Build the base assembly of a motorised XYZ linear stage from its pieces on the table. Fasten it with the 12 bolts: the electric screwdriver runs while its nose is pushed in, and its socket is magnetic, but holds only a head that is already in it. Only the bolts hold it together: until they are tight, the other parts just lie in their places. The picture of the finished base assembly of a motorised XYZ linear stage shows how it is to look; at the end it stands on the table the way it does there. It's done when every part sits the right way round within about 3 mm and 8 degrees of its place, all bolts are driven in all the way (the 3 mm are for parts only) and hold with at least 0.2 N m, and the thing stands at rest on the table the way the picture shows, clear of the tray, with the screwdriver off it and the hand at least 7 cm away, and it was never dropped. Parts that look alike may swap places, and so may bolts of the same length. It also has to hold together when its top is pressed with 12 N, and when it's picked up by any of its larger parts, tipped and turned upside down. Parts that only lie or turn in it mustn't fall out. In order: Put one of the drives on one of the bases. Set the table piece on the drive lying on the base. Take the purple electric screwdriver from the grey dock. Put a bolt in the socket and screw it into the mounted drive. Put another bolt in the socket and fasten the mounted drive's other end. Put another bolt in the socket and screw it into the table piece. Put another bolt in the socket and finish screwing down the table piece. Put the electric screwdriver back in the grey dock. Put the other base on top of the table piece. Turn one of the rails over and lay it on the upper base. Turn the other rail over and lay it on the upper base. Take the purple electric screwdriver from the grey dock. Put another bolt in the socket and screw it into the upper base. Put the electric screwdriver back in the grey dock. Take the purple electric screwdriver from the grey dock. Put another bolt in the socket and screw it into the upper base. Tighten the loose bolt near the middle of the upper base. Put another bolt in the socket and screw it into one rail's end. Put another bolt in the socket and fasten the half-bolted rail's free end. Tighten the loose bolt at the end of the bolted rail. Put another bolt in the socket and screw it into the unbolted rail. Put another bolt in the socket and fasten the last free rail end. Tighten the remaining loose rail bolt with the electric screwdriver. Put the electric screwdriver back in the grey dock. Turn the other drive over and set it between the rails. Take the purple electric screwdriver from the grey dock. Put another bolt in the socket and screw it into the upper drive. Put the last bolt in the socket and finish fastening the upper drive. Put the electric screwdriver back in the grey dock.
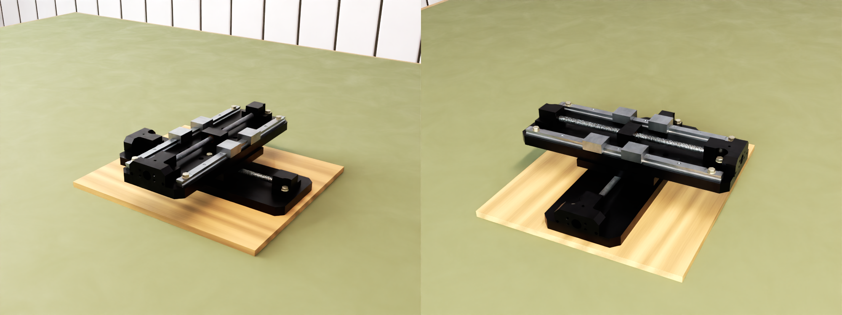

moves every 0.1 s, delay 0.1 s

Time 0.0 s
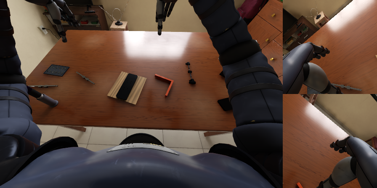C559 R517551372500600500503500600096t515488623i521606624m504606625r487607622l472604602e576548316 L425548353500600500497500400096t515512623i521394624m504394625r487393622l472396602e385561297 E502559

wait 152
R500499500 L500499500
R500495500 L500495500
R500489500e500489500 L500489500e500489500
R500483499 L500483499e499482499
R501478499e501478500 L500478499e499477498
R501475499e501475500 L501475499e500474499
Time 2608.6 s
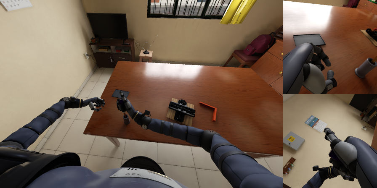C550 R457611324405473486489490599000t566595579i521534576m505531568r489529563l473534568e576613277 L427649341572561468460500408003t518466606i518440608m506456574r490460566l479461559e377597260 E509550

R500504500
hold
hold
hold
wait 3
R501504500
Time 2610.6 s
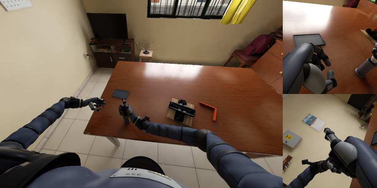C550 R457627324405473486489490599000t566595579i521534576m505531568r489529563l473534568e571614278 L427649341572561468460500408003t518466606i518440608m506456574r490460566l479461559e377597260 E509550

R500501500
R499503500
R499504500
R499504500
R500504499
R500504499
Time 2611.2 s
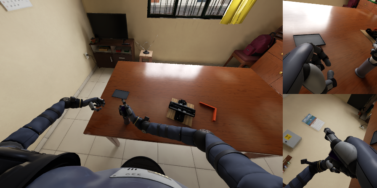C550 R457629324405473486489490599000t566595579i521534576m505531568r489529563l473534568e570614278 L427649341572561468460500408003t518466606i518440608m506456574r490460566l479461559e377597260 E509550

R500504500
R500504500
Rm500502494
R500502500
hold
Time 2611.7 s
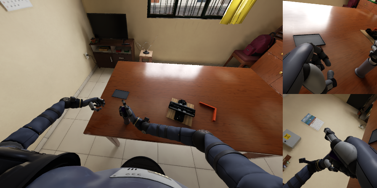C550 R457631324404474486489490599000t566595579i521534576m505531568r489529563l473534568e569614278 L427649341572561468460500408003t518466606i518440608m506456574r490460566l479461559e377597260 E509550

hold
R500500500
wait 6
Rt499500501m500501495r500501496
Ri500504501m500505503r500505505l499504501
Ri501514509m500518520r499517520l498512508
Ri501524514m500529526r499526525l498517510
R499500501i501521510m500526521r499523520l499515507
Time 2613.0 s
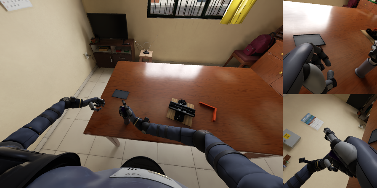C550 R457631324404474486489490599000t566595579i522539581m505536575r489533571l472538572e569614278 L427649341572561468460500408003t518466606i518440608m506456574r490460566l479461559e377597260 E509550

Rt498501501i500516505m500516510r500514510l499509503
Ri501514505m500512508r499511508l499506505
Ri502526512m500524515r499522515l497516512
Ri502524511l498514511
Ri501511506r499513507
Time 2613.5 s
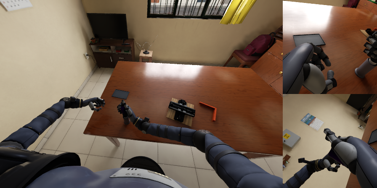C550 R457631324404474487489490599000t564596580i523570597m505570603r488564598l470558585e569614278 L427649341572561468460500408003t518466606i518440608m506456574r490460566l479461559e377597260 E509550

Ri499500503r500505502l500504502
Rt501500500r500502501
Rl500501500
Ri500499500
R500500500
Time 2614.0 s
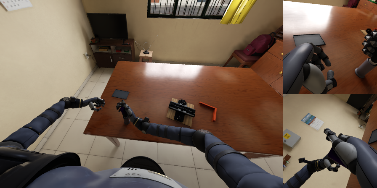C550 R457631324404474486489490599000t565596580i523581605m505584611r487578606l469569591e569614278 L427649341572561468460500408003t518466606i518440608m506456574r490460566l479461559e377597260 E509550

R505502505500500496500
R510504510500500491500t500499500
R515504515501500489500
R518504515501499488500t500500499
R525504513500499490500
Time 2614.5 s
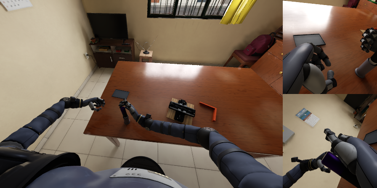C550 R461633329402487486487491599000t564595580i523580605m505584611r487578606l469569591e574611280 L427649341572561468460500408003t518466606i518440608m506456574r490460566l479461559e377597260 E509550

R533504510500500493500
R539503507
R540502505
R537502503
R532502503
